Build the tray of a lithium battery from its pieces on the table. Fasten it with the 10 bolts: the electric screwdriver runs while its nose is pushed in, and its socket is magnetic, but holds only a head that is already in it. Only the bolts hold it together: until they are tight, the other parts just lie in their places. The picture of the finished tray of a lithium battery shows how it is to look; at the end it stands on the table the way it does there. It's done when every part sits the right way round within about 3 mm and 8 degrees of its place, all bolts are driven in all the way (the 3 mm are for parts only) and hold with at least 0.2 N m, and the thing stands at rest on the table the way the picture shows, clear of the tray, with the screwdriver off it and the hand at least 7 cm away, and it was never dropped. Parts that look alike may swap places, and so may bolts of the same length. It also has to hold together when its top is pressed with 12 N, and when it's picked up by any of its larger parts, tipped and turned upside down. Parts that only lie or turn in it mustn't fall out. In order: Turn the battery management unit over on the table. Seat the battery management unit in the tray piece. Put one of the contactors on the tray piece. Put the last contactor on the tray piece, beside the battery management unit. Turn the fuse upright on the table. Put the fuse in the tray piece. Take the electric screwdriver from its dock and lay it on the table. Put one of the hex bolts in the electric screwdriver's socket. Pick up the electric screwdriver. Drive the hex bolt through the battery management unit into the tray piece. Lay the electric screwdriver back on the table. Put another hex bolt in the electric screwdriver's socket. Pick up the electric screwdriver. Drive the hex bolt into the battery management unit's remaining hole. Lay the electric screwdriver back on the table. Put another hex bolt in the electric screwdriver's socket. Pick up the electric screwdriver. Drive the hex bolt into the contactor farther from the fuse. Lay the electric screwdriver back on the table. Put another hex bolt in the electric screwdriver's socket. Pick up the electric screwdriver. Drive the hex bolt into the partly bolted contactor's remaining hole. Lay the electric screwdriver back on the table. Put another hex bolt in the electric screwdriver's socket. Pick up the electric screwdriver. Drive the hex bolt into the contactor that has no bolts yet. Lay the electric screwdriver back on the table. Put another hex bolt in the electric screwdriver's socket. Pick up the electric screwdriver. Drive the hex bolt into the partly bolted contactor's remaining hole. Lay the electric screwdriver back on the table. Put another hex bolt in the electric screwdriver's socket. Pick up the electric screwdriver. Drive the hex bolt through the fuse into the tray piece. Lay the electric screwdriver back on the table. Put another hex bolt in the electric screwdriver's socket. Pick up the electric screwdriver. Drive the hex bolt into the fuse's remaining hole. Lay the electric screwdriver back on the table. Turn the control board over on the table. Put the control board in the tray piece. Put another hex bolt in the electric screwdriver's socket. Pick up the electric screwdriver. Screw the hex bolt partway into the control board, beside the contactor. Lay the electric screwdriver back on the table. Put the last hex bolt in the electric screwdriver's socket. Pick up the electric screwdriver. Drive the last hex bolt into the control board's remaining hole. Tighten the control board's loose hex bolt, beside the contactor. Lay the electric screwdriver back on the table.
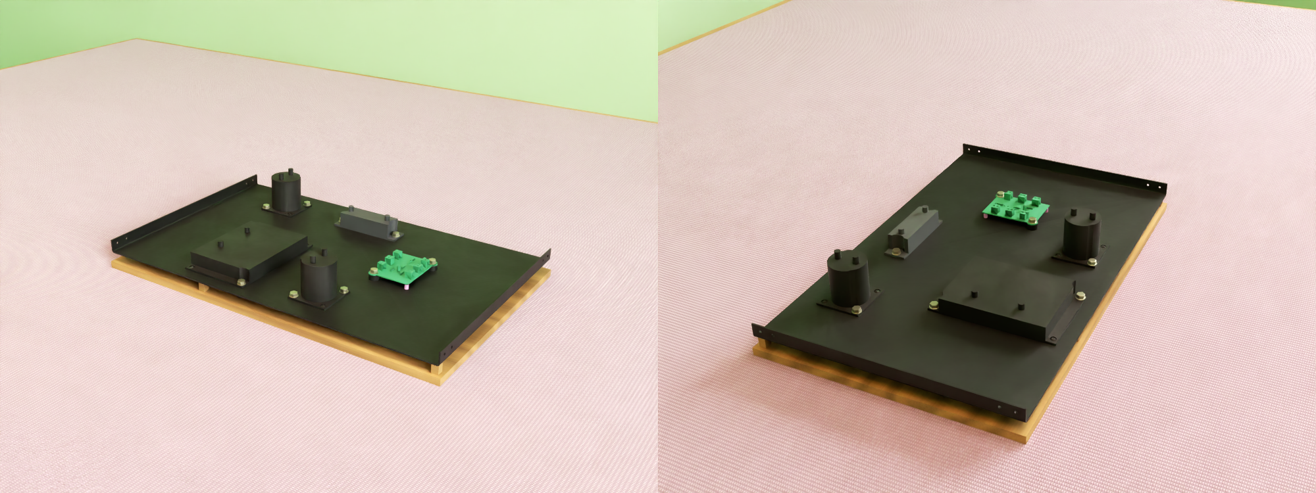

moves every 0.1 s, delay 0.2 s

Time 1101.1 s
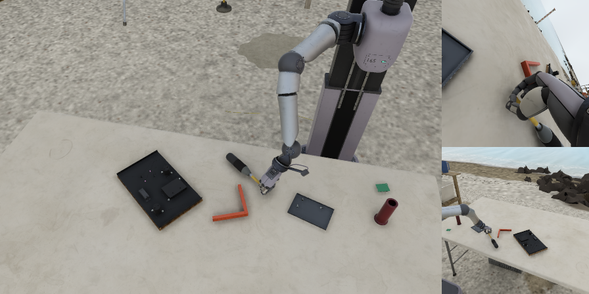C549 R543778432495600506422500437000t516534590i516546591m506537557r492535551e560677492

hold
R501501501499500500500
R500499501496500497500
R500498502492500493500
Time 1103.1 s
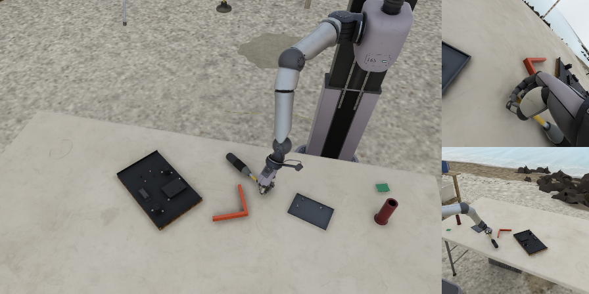C549 R543779433509599495422504438000t515534590i516546591m506537557r492535551e559675494

R499498498485500515500t499501500
R500498499487500513500
R500498499490500509500
R501498501493499500500
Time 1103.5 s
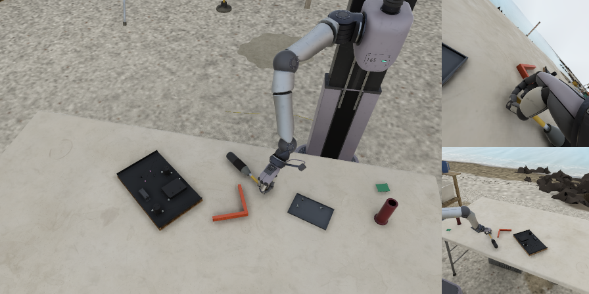C549 R542779432492597479424480439000t515534590i516546591m506537557r492535551e556680497

R500498501496498490500
R500498502499498483500
R500498502502498480500
R501499503505499482500
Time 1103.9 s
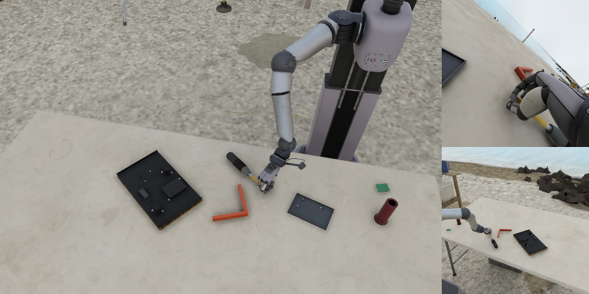C549 R542779432499596473423482439000t515534590i516546591m506537557r492535551e554681500

R501499502506499487500
R501498501504500493500
R501498500502500497500
R502499499
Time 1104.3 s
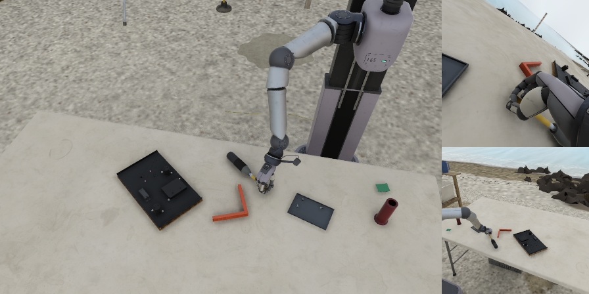C549 R543779432516596478422499437000t515534590i516546591m506537557r492535551e554678501

R504500498t500501499
R505500496
R505499496
R505499496
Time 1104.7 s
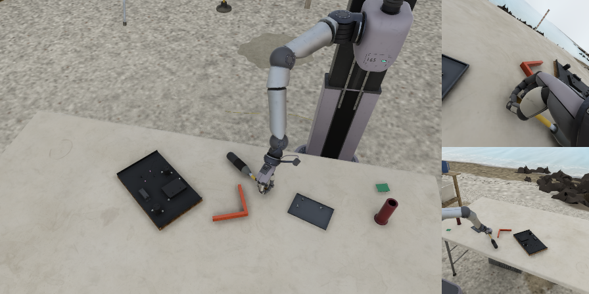C549 R543779432517596479422500437000t515534590i516546591m506537557r492535551e554677500

R504499497
Rt500501500
hold
hold
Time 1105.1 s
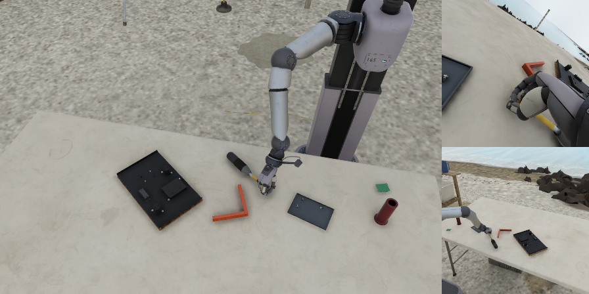C549 R544779430517596479422500437000t515535589i516544590m506537557r492535551e555678499

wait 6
R501498500
R503492498503500503500
R505486497506500505500
R506479495509500508500
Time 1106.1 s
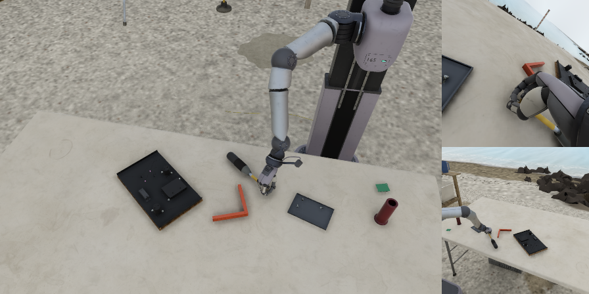C549 R544779430516596479422500437000t515535590i516544590m506537557r492535551e555677499

R504475496512500510500
R502471497514500511500
R501471498513500511500
R501478499509500508500
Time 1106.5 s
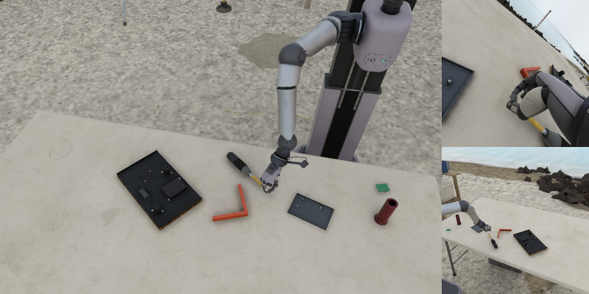C549 R546771429506600492422500437000t515535590i516544590m506537557r492535551e563666490

hold
hold
hold
hold
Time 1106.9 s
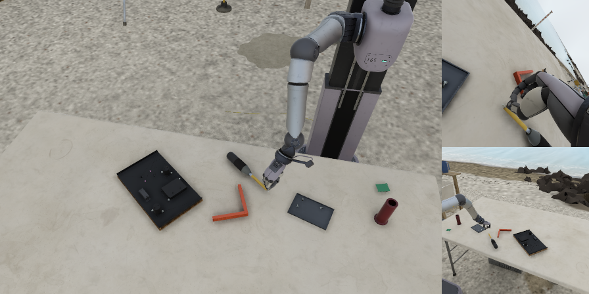C549 R545765429499600500422499437000t515535590i516544590m506537557r492535551e568660486

hold
R501499501
hold
hold
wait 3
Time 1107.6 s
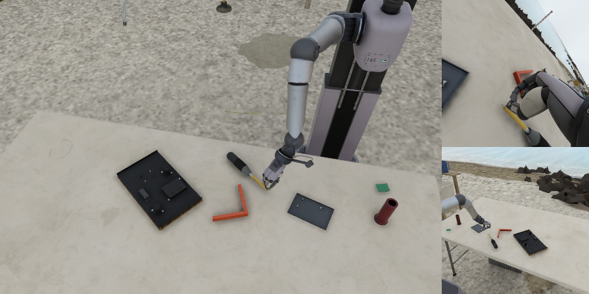C549 R545765429499600500422499437000t515535590i516544590m506537557r492535551e568660486

hold
hold
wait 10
B495498499
B482494496
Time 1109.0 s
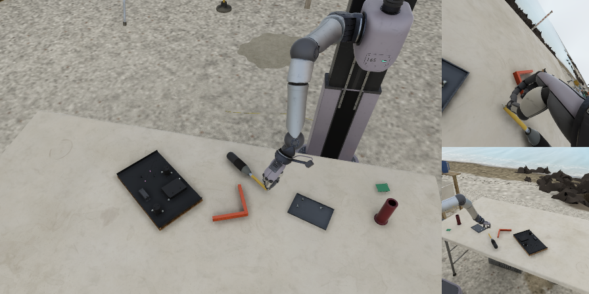C549 R545765429499600500422499437000t515535590i516544590m506537557r492535551e568660486

B468490494
B459487492
B458487492
B467490494
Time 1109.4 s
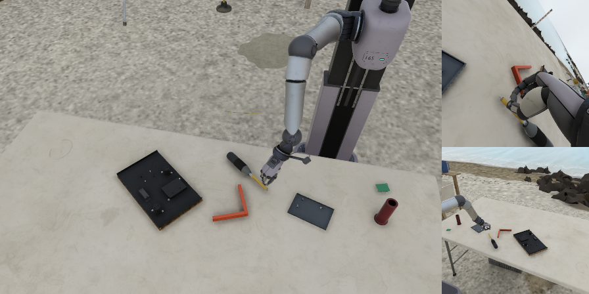C549 R543766440499600500421499438000t515535590i516544590m506537557r492535551e565660500

B483495497
hold
hold
hold
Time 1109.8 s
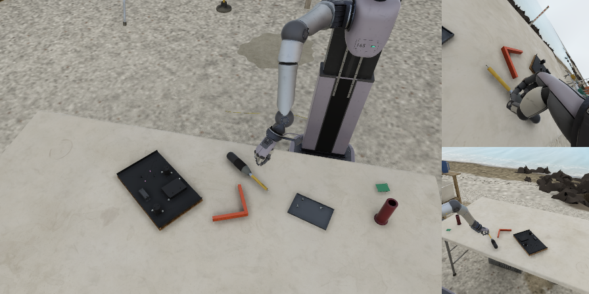C549 R540765456499600499420499439000t515535590i516544590m506537557r492535551e564660511

hold
hold
hold
hold
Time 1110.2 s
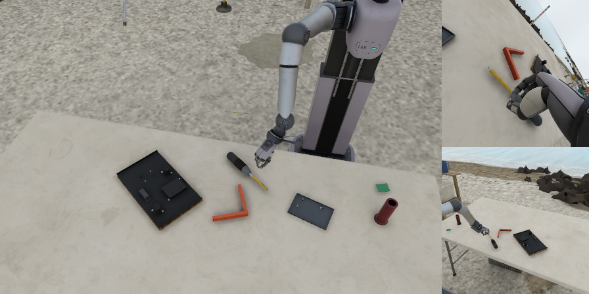C549 R540765454499600500421499439000t515535590i516544590m506537557r492535551e564660510

hold
hold
hold
hold
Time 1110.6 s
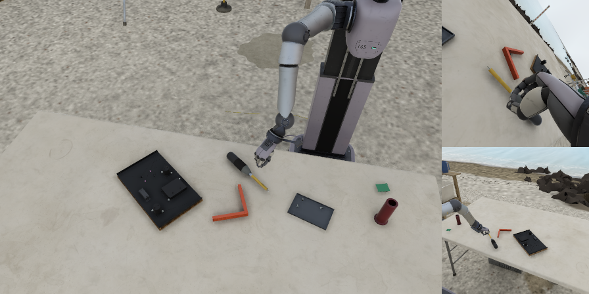C549 R540765454499600500421499439000t515535590i516544590m506537557r492535551e564660510

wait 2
R500499501
R490497504
R476495508500499500500
R464493512
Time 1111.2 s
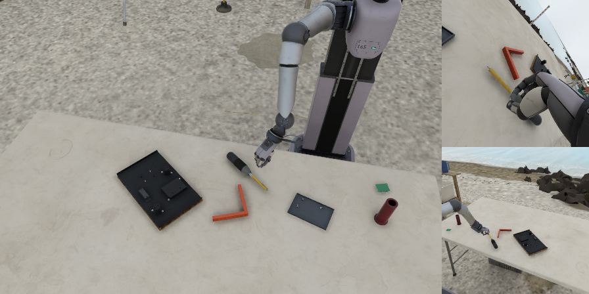C549 R540765454499600500421499439000t515535590i516544590m506537557r492535551e564660511

R459493515500498500500
R458494517
R459495517
R470497513
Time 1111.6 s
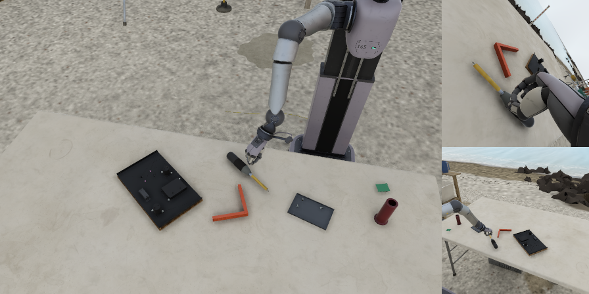C549 R529764457499600500421500438000t515535590i516544590m506537557r492535551e560660514

hold
hold
R500499501
hold
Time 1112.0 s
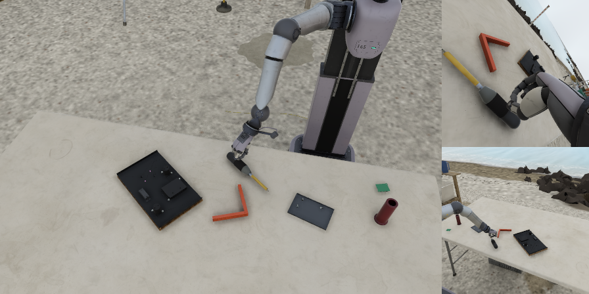C549 R518763462499600500422500438000t515535590i516544590m506537557r492535551e557661517

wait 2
Rt500500501i500501502m500500501
R501499500500499500500t500494506i498510510m499499510r500498504
Rt499477515i498526516m498508531r500498522
Rt498462514i499536512m497531544r498521546
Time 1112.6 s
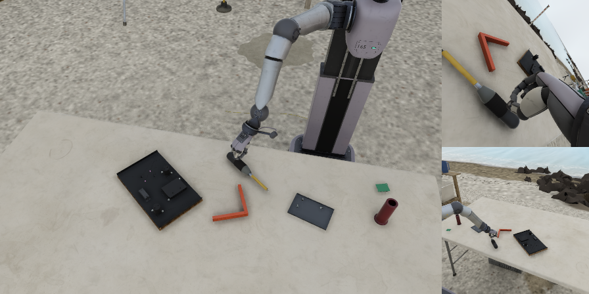C549 R518763462499600500422499438000t515535590i516545592m506537558r492535551e557661517

Rt497462507i503533503m498551536r497545547
Rt499476500i504518499m499546518r497556528
Rt500488497i503508498r500539507
Ri501504499m501510500
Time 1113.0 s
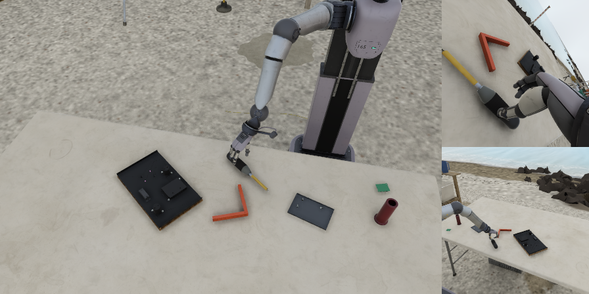C549 R518763462499600500422500437068t513497605i515583606m503572605r489561602e557661517

Rt500497499r501506498
Rr500503499
R501496501
R501484501
